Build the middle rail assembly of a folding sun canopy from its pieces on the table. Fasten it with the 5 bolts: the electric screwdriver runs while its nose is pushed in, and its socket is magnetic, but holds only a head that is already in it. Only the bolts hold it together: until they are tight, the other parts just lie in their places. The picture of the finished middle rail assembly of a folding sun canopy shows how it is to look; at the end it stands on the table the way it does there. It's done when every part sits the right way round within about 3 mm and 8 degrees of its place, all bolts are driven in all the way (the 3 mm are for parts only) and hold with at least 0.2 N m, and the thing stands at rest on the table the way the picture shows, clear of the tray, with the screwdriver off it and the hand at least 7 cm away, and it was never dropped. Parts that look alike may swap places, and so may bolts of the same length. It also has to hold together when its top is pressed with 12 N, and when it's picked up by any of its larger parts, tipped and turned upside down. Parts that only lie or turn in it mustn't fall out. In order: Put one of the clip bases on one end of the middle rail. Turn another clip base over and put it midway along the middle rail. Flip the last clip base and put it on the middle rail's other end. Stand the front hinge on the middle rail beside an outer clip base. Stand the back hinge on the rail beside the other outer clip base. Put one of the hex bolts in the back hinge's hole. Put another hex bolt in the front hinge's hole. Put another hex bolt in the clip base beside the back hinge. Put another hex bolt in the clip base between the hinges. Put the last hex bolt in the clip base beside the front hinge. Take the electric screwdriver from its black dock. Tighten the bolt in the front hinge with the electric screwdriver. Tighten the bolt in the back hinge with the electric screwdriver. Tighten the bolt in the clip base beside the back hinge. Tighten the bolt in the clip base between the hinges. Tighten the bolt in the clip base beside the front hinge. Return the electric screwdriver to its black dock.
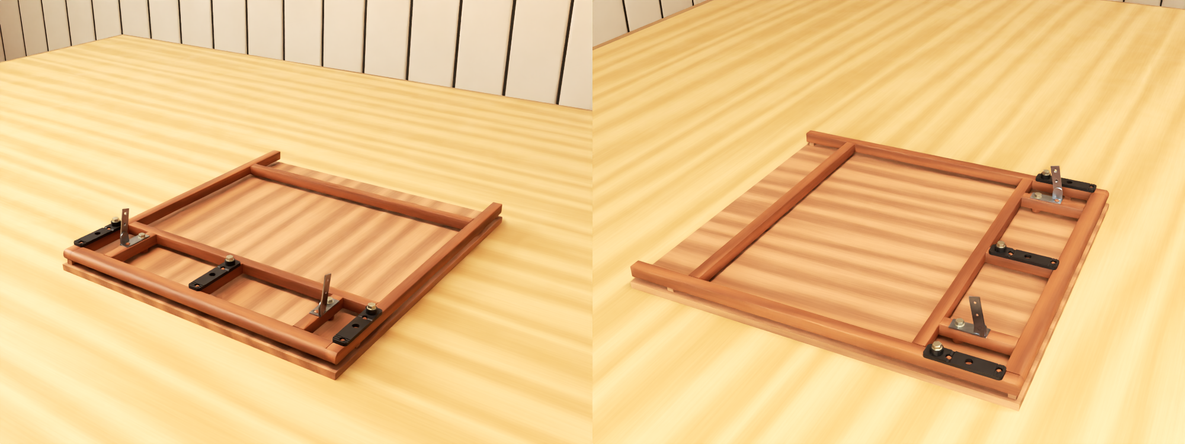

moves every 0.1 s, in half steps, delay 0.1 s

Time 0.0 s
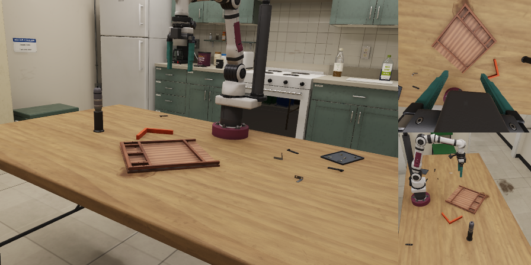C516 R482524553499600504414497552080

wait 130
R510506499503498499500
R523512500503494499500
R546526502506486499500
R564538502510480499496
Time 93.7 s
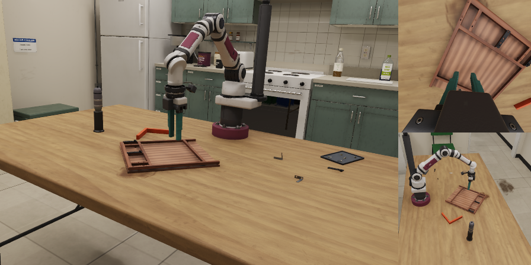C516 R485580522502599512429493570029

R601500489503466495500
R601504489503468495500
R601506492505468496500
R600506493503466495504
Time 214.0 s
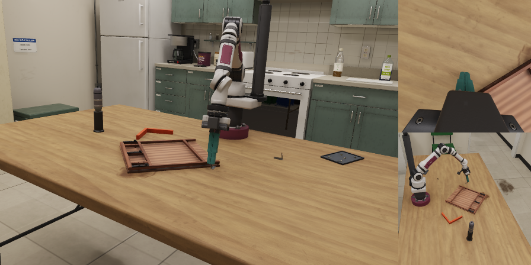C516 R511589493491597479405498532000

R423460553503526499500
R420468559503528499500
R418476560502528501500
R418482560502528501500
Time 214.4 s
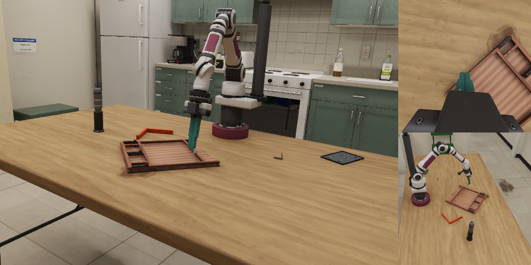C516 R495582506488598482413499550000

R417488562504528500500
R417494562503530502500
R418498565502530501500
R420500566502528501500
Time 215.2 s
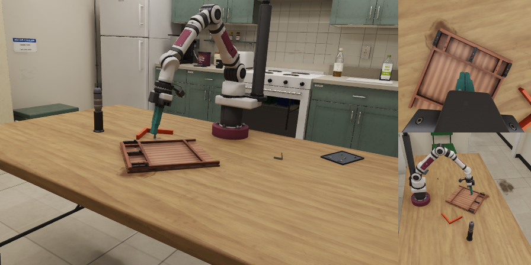C516 R460580534481598489440498580000

R421518564501530503500
R426528563501528503500
R436534555501524503500
R448536546501522503500
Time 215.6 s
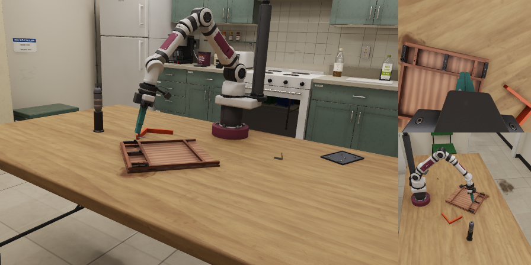C516 R445584547479597493458498591000

R465530530501514503500
R482520515501508503500
R491510506
R496502502500500500500
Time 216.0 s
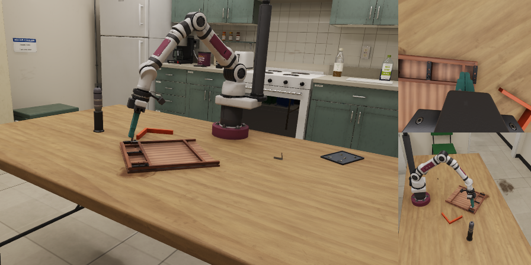C516 R439590552477597495466497594000

R500500500
hold
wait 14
R498502499
R498504499502502501500
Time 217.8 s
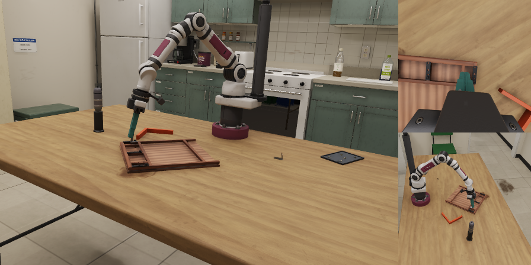C516 R438590553478597495466497594000

R498506499
R497506498502502501500
R497506498
R498506499502500501500
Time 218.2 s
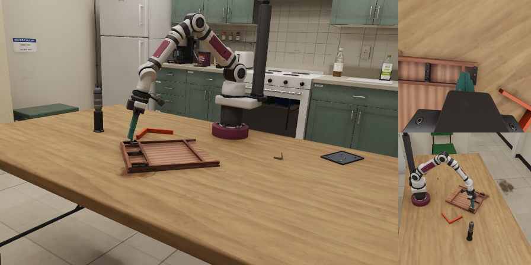C516 R438591552477597496467496594000

R500506500
R500506500
hold
hold
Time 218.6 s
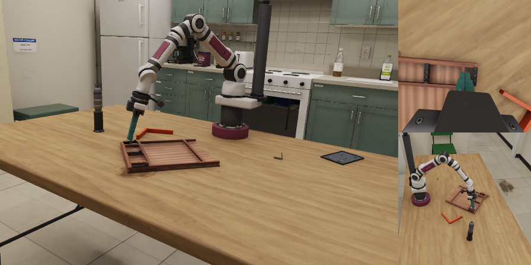C516 R438592552477597497467495594000

hold
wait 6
R500502500499500502514
R500502500499500502513
R500502500
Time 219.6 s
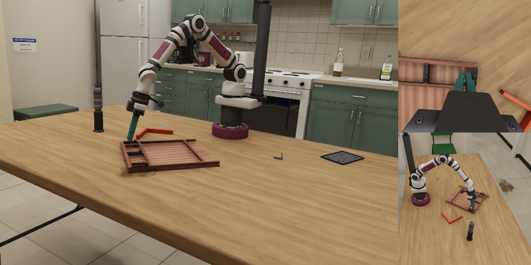C516 R438592552476597497467495594012

hold
R500496500
R502490501
R503480499
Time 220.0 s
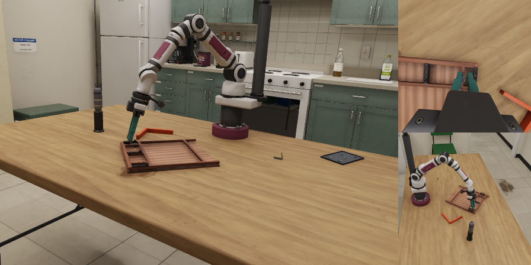C516 R438592552476597496467495594013

R503470499
R503472499
R502484501
hold
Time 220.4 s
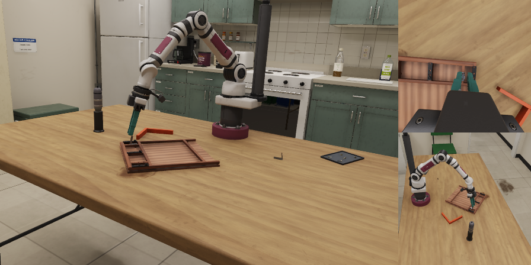C516 R438586552476597496467495594013

hold
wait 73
R504500498501500498504
R517498496502498497500
R536494494502496492500
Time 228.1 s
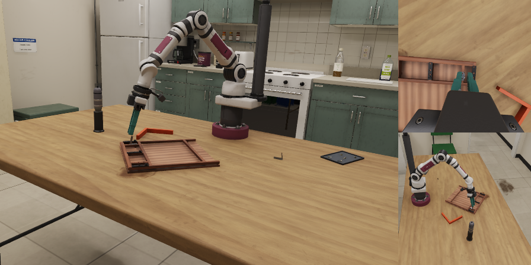C516 R439586552476597497467495594013

R561492493506496487500
R582492492510494483504
R598490490513492480500
R603488488512490477503
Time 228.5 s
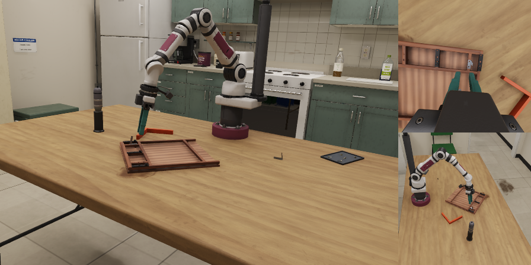C516 R451585551484599500464494593021

R608490489513490475500
R611494488514490473503
R612496486514492473500
R611498488516492474504
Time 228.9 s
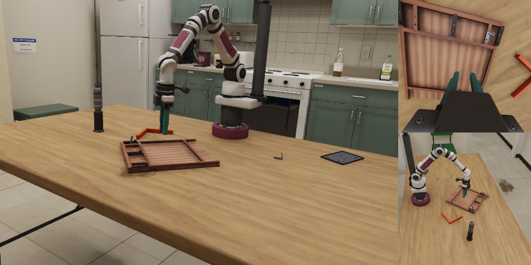C516 R473583548500600509456491589027

R608498489516490474500
R607498490513490475503
R607500490513492475500
R607500490513492475504
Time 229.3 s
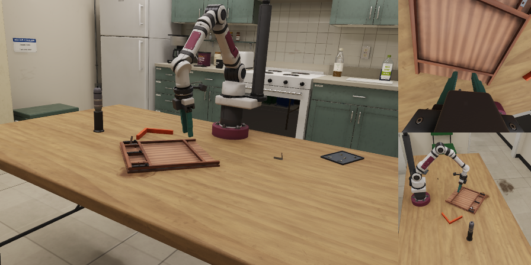C516 R495582545515597521449490585034

R606500492513490475500
R606500492513490475503
R608496491512492477500
R610494492512492477503
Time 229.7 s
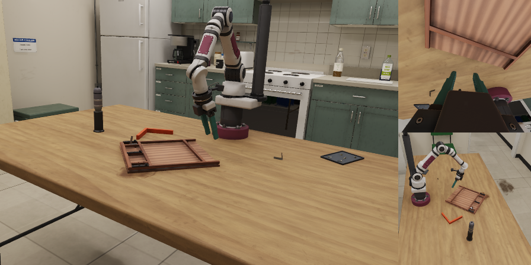C516 R518583543529590532441490580041

R610494492512492477500
R610496492513492475504
R607500493513492475500
R605506494513492475503
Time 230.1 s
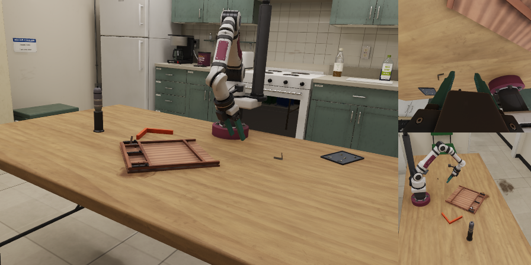C516 R541582541540582542435493575048

R603516493513492475500
R600522493512492477504
R593528494511494478500
R582532496510496480500
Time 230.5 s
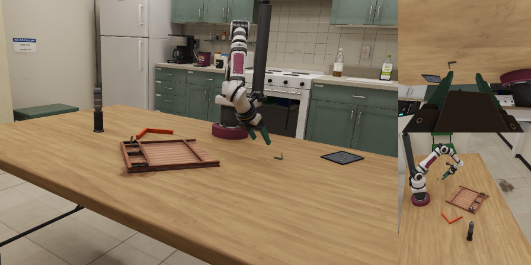C516 R563586539548570553429496570055

R559526496508498484500
R536516499505500489500
R517508499
R506504499500500500504
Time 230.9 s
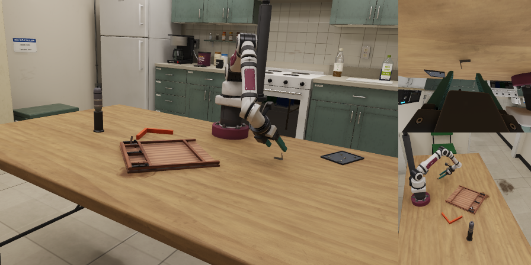C516 R575591538554560559426500568055

R501502498500500500500
R500500500498502499497
hold
R498500499500500500500
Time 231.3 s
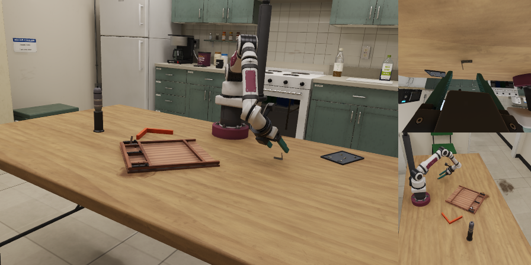C516 R576592538554560558427500568059

hold
R500500500
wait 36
R500498500
R502494501501504498500
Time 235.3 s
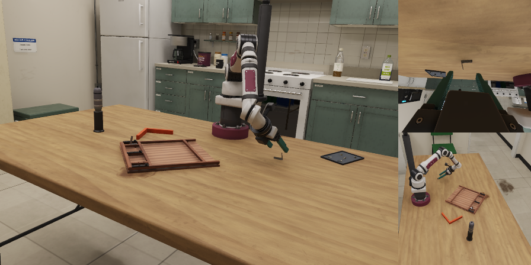C516 R576592538554560558427500568056

R503490502500514496495
R502490504500528493500
R503492507502542489490
R503498507501554487500
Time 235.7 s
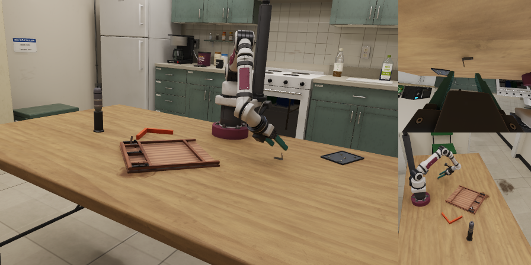C516 R577590539565558549438503578044

R504500505502562485493
R504502505501566487500
R504504505503566488492
R502508504504566490500
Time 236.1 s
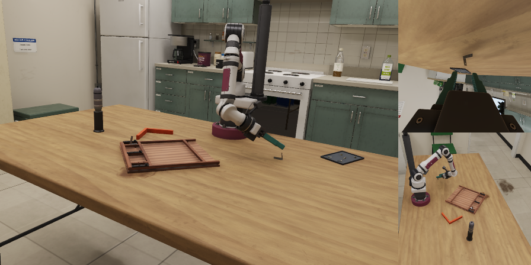C516 R578590542586549514481507598030

R501514503504566490493
R497518501504566490500
R494524499504560493495
R492532498505550496500
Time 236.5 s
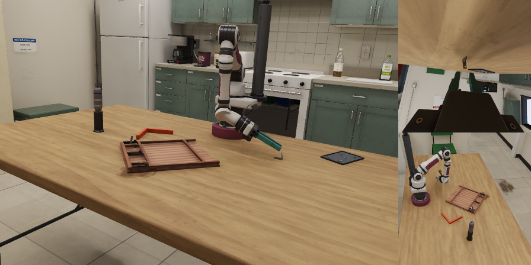C516 R579594544586542472529503596016

R494532499504534498500
R496526500501518498500
R497516501500508500500
hold
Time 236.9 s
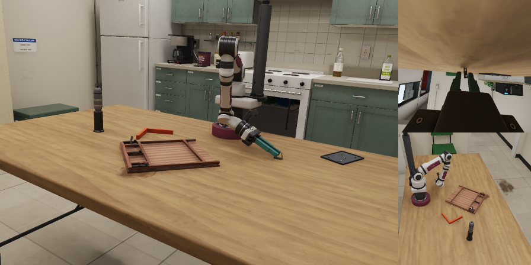C516 R579600544579541455550501587016

hold
hold
hold
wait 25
R500500500500502500500
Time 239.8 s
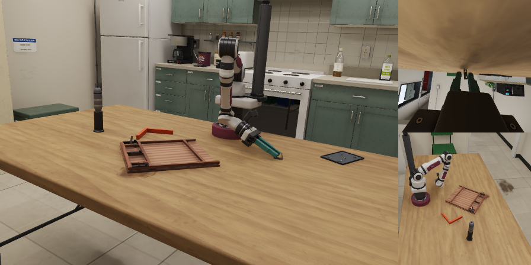C516 R579600544579542454550501587016

R498502499500504500500
hold
R498502499500504500500
hold
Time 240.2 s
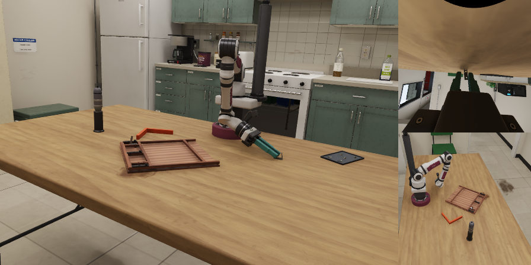C516 R578600544578542453552501586016

R497502501500502500500
R497500501500504500500
hold
R500502500500504500500
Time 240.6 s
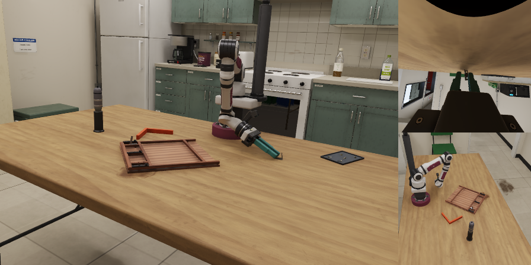C516 R578600544576542451554501584016

R500504500
R499506502
R498506499
R498506499
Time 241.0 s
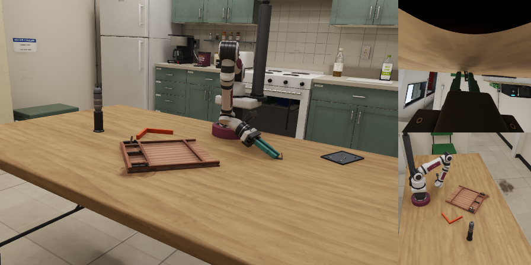C516 R578601544576542449555501583016

R500504500500500500490
hold
hold
hold
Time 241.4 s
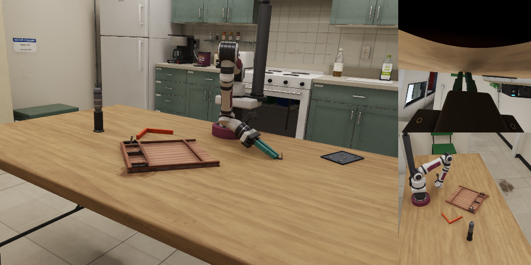C516 R578602544576541449555501583003

R502502501500500500495
hold
hold
hold
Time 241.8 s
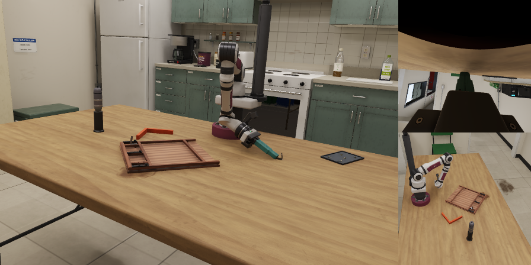C516 R578602544576541449555501583000

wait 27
R502500501
R498492499502498501500
R491480495500496504500
R476466485499492509500
R460456478501488514500
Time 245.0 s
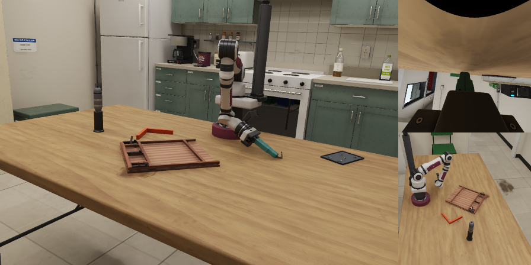C516 R577600544576542450554502584000

R442454472501484522500
R427456469501482529500
R418458469503482533500
R413462470506480536500
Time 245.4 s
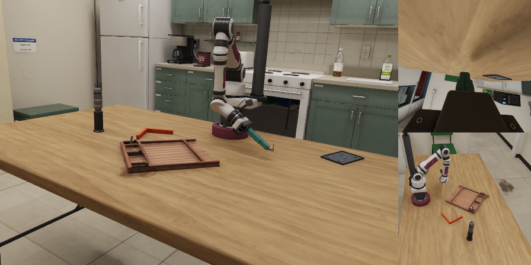C516 R565590538573554459544509590000

R407468469505480541500
R402474468506482544500
R399480469507482546500
R398484471506484548500
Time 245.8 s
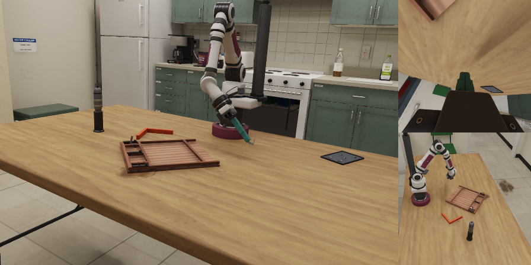C516 R545583532560575471527515595000

R397490470506486548500
R393494467505486550500
R392498466504486551500
R392500466504488551500
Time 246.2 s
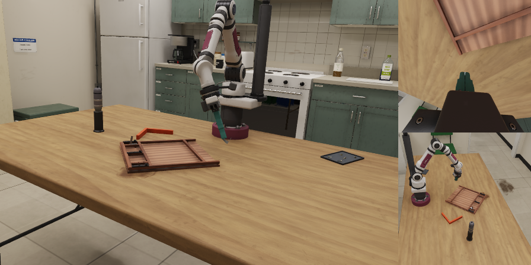C516 R522579525533592480509518598000

R392500466504488551500
R393502465504486554500
R393506467504486554500
R393506467504486554500
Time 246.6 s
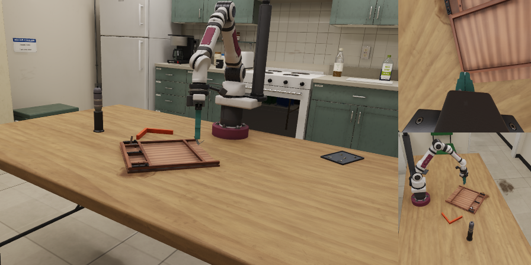C516 R499579517499599484493516599000

R393510465503486553500
R394514463504488551500
R399522466504488547500
R407530469503486544500
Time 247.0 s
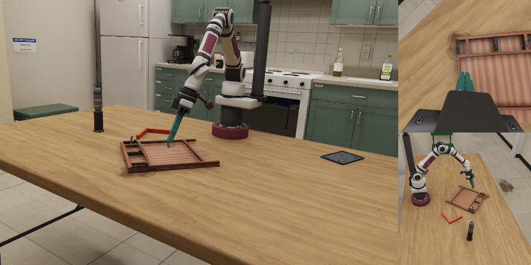C516 R477580510465592485479508597000

R422536474502488539500
R438536478502490532500
R459530487502492520500
R480522495501496510500
